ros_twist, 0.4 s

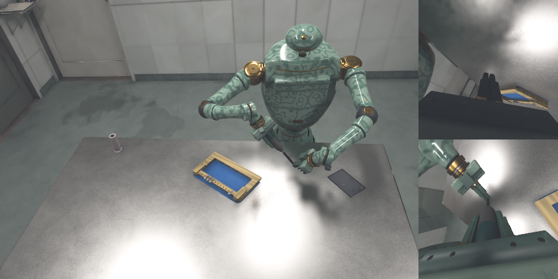R 475 -152 198, 12 58 -81, 51 -74 -45, 35. L 500 -50 70, -47 -51 -72, 85 -49 -22, 2. Base. Camera 1647 -252 1282, -74 -13 -66, -8 99 -11

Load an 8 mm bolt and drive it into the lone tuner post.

right_twist: {linear: {x: -0.002, y: 0.003, z: -0.001}, angular: {x: 0.09, y: 0.41, z: -0.59}}
right_gripper: {position: 0.025}
left_twist: {linear: {x: 0.000, y: 0.000, z: 0.000}, angular: {x: 0.00, y: 0.00, z: 0.00}}
left_gripper: {position: 0.003}
cmd_vel: {linear: {x: 0.000, y: 0.000}, angular: {z: 0.000}}
